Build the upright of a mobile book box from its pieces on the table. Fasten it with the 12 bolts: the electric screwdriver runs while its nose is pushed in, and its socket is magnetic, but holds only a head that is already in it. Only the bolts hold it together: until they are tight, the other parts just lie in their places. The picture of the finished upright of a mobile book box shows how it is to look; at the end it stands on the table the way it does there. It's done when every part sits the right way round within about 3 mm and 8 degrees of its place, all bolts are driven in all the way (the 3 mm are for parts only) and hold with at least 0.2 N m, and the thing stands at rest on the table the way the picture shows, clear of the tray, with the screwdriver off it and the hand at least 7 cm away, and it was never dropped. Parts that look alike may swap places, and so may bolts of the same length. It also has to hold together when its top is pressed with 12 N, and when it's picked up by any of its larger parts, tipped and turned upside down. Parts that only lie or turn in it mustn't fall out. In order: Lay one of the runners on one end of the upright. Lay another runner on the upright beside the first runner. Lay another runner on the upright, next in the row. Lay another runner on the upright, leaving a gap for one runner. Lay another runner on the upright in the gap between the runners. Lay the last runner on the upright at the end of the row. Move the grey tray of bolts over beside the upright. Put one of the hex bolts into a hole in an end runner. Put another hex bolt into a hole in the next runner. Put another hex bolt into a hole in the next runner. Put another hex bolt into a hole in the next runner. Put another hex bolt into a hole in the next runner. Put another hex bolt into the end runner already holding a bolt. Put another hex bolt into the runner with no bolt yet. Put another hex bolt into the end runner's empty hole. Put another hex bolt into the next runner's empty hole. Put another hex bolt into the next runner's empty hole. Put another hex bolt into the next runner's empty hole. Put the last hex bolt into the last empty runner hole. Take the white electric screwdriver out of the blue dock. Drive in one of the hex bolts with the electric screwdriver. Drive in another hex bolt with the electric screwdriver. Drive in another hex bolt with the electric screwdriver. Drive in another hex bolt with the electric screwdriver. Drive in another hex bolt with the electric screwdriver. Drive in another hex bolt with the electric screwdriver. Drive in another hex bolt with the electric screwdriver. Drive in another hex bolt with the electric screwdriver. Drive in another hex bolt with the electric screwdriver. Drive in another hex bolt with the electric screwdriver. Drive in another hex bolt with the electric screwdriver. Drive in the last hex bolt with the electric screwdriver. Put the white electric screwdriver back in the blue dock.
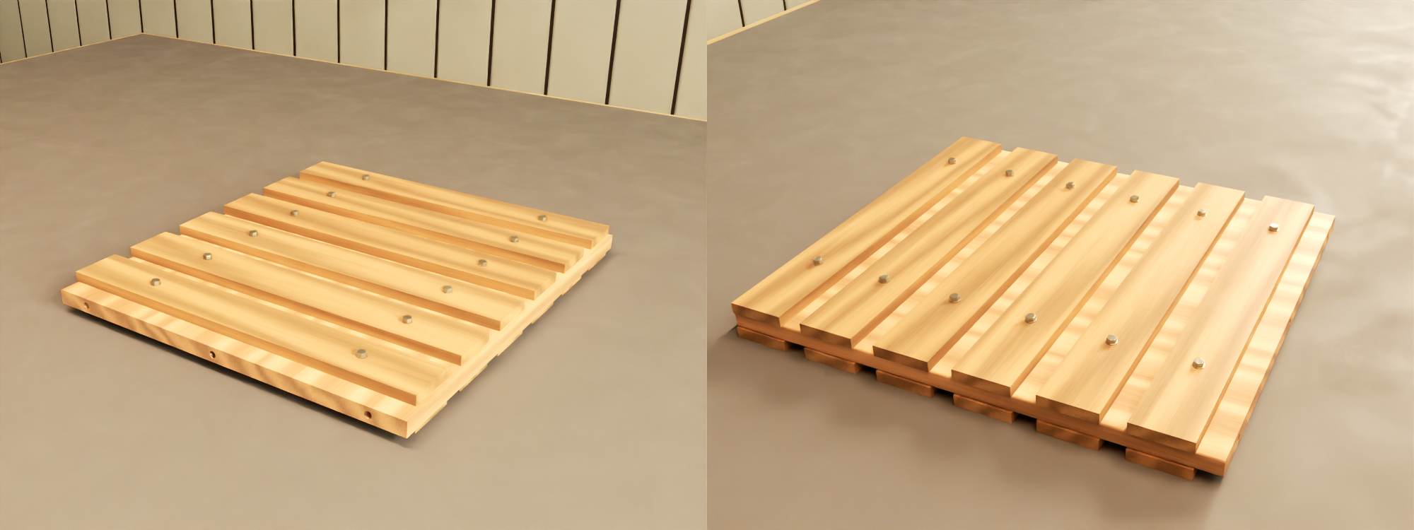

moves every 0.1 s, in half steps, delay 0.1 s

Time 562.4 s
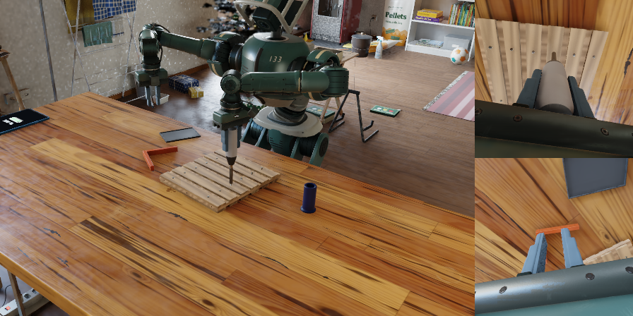C527 R422668682501600499590499544023e411619756 L496671598501600499423500436036e570613596

L500512500
L500512498
L500512498
hold
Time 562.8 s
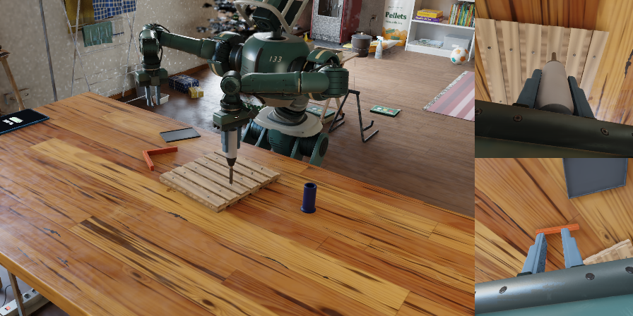C527 R422668682501600499590499544023e411619756 L496672598501600499423500436036e570614596

hold
hold
hold
hold
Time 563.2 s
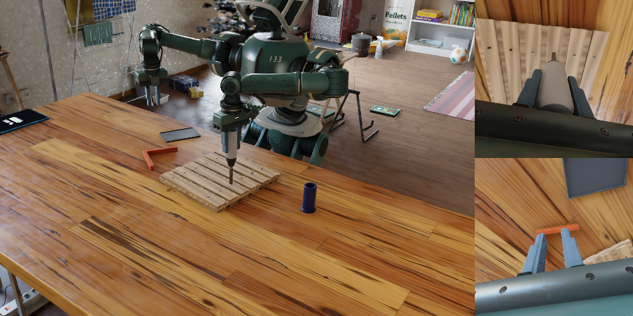C527 R422668682501600499590499544023e411619756 L496672598501600499423500436036e570614596

hold
hold
L500508498
hold
